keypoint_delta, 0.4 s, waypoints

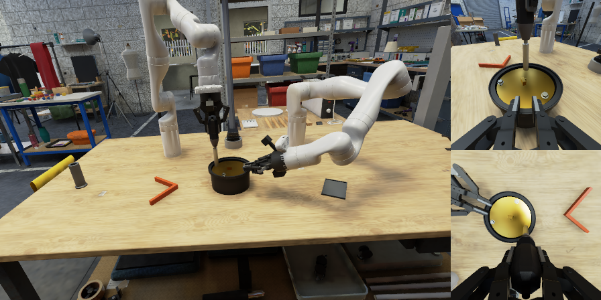R -63 264 833, 0 100 0, -100 0 -2, 33. L 67 402 761, -81 37 45, 48 0 88, 20. Camera 501, -3 40 92, 100 7 0

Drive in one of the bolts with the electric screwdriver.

R500509500490500500509500501 L500504500501502500501502500
